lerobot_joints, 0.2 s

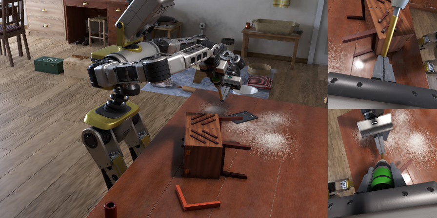R joints 106 11 -89 90 -66 59 -12, 402 141 310, -1 58 -82, 100 0 -1, 37. L joints 76 76 -82 104 -49 66 -74, 400 234 188, 0 -75 -67, -100 0 1, 2. Torso joints 380. Base. Camera 987 -1352 885, -45 79 -41, 86 50 2
{"right_j1.pos": 106.4, "right_j2.pos": 11.1, "right_j3.pos": -89.5, "right_j4.pos": 90.4, "right_j5.pos": -66.3, "right_j6.pos": 58.9, "right_j7.pos": -12.1, "right_grip.pos": 33, "left_j1.pos": 75.5, "left_j2.pos": 76.1, "left_j3.pos": -81.8, "left_j4.pos": 104.2, "left_j5.pos": -48.8, "left_j6.pos": 66.2, "left_j7.pos": -73.8, "left_grip.pos": 1, "t1.pos": 379.8, "forward.pos": 0.0, "left.pos": 0.0, "turn_left.pos": 0.0}

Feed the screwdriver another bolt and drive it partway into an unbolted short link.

{"right_j1.pos": 106.6, "right_j2.pos": 11.7, "right_j3.pos": -89.5, "right_j4.pos": 91.4, "right_j5.pos": -66.6, "right_j6.pos": 58.4, "right_j7.pos": -11.4, "right_grip.pos": 0, "left_j1.pos": 75.6, "left_j2.pos": 76.0, "left_j3.pos": -81.5, "left_j4.pos": 104.4, "left_j5.pos": -48.1, "left_j6.pos": 66.1, "left_j7.pos": -74.0, "left_grip.pos": 0, "t1.pos": 379.9, "forward.pos": 0.0, "left.pos": 0.0, "turn_left.pos": 0.0}
